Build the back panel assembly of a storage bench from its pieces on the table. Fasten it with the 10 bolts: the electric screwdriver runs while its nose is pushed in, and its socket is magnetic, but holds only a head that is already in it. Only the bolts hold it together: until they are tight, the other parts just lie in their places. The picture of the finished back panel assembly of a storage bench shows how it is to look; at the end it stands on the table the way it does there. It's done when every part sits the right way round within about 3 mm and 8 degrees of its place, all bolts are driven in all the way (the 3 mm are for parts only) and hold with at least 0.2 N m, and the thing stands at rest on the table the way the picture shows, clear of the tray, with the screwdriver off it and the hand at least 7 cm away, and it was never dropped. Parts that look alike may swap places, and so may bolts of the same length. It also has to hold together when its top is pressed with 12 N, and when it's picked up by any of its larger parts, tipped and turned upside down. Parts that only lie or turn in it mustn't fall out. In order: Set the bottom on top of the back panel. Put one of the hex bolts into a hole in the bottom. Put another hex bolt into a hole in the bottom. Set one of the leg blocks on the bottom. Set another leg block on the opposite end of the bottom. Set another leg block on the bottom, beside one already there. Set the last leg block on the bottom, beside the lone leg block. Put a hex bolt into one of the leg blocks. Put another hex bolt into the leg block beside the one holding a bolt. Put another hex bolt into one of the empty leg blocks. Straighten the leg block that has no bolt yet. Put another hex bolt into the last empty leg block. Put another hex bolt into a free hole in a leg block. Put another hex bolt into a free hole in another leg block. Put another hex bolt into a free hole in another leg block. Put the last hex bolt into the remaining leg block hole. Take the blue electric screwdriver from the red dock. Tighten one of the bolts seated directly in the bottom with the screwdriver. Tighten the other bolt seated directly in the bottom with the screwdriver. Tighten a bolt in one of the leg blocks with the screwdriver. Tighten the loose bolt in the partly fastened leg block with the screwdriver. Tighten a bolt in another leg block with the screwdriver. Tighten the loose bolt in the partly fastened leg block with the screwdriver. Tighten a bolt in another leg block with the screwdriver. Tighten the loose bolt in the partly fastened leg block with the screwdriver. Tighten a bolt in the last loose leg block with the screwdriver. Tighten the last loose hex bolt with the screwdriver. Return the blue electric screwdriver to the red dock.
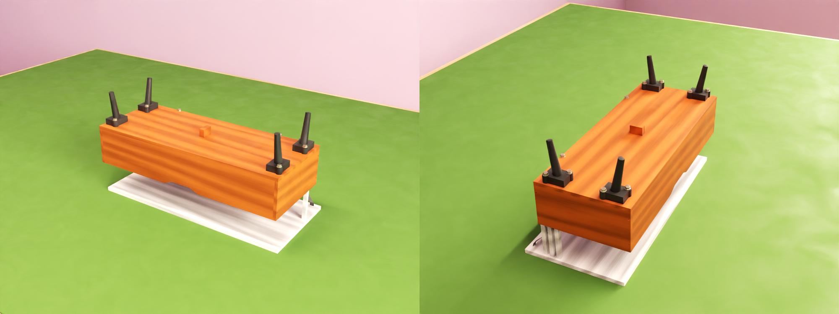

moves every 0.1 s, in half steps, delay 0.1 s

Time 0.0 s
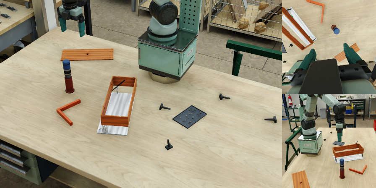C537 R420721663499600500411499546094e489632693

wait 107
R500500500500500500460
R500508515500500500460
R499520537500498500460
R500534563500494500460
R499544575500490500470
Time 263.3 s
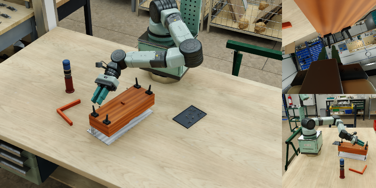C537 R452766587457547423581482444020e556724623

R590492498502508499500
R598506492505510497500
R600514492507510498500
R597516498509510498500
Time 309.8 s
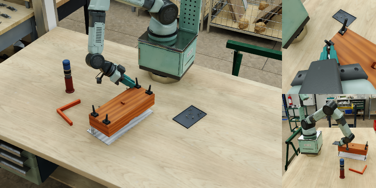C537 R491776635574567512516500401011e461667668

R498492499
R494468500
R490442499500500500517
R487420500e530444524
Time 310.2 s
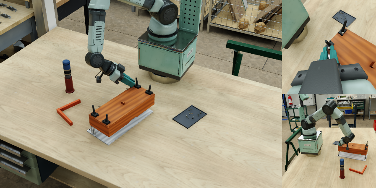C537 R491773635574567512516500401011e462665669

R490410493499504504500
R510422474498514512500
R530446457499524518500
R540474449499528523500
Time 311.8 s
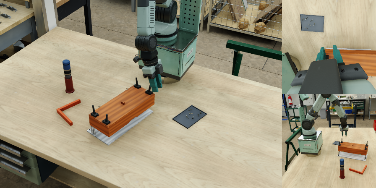C537 R521765610521597488449500414028e511639659

R553532497515528521500
R554532500515528519500
R556532502518530518500
R559532505520530518500e615542480
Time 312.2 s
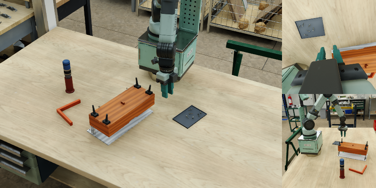C537 R532772609504600495431500427028e534643651

R558534509520530516500
R559536511521528515500
R559536513521528515500
R560534516521530513500
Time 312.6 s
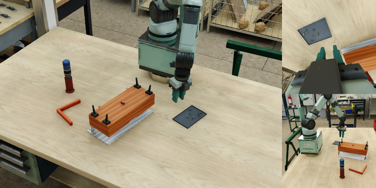C537 R545779610493599511417500444028e556652647

R557534519522530511500
R556534521522528511500
R556534521524528509500e546562485
R556534523525528507500
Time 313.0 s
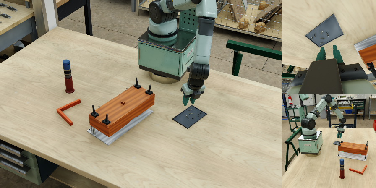C537 R558787614488595529407500464028e569664644

R553536524524528505500
R549538525522528504500
R541534525520524504500
R530528519516518501500
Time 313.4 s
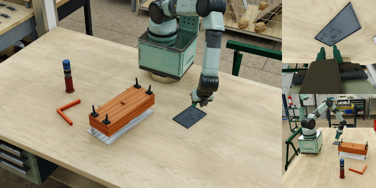C537 R569795619492588548401499484028e575677640

R519522512511514499500
R508512507506508500500
hold
hold
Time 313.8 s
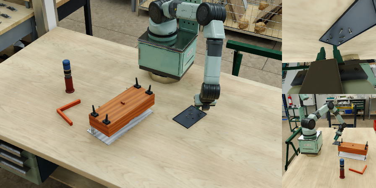C537 R574799622497583556400500495028e575684637

hold
hold
hold
hold
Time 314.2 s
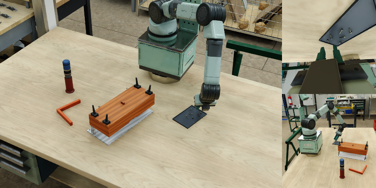C537 R574799622497583556400500495028e575684637

hold
hold
hold
hold
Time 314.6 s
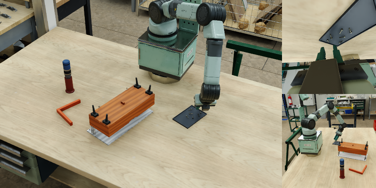C537 R574799622497583556400500495028e575684637

hold
hold
hold
hold
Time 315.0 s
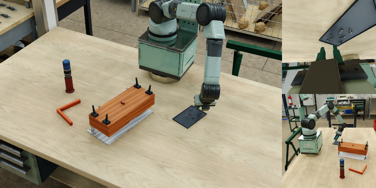C537 R574799622497583556400500494028e575684637

hold
hold
hold
hold
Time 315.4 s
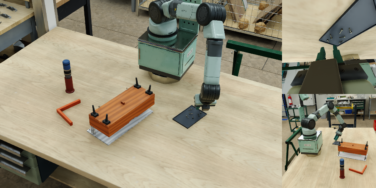C537 R574799622497583556400500494028e575684637

hold
R500500500500500500483
R500508500
R500516500
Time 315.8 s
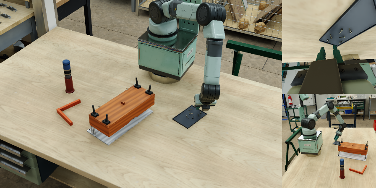C537 R574799622497583556400500494028e575684637

R500518500
R500518500
R500514500
R501510498
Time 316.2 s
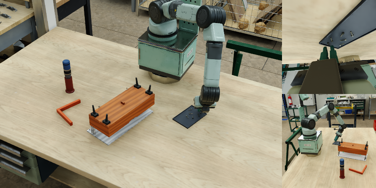C537 R574803622497583556400500494011e575687636

R501508498
R500510500
R499510502
R498508499
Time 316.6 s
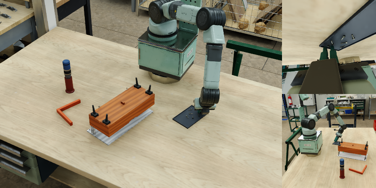C537 R574805622497583556400500494011e575689635

R498504499
hold
R498502499498500499489
hold
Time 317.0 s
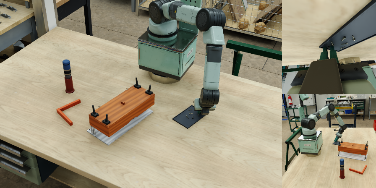C537 R574806622497583556400500495011e575689635

hold
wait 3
R502502501
hold
hold
